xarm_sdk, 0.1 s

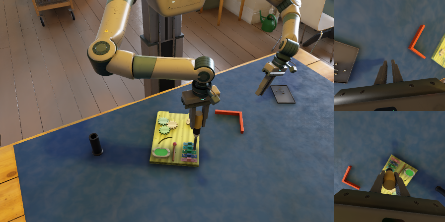R 614 -223 956, 0 0 -100, -20 -98 0, 34. L 481 254 828, -4 -36 -93, 7 -93 35, 16. Base. Camera 1206 -673 1736, -64 34 -69, 47 88 0
right.set_servo_cartesian([614.4, -223.3, 956.1, 179.7, 0.0, -11.8])
right.set_gripper_position(226)
left.set_servo_cartesian([481.1, 253.9, 827.8, 159.2, 3.7, 2.9])
left.set_gripper_position(103)
base.move(0.0, 0.0, 0.0)

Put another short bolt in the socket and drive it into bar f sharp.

right.set_servo_cartesian([614.3, -223.5, 957.2, 179.7, 0.0, -11.8])
right.set_gripper_position(2)
left.set_servo_cartesian([480.9, 326.4, 824.9, 165.7, 13.9, 10.4])
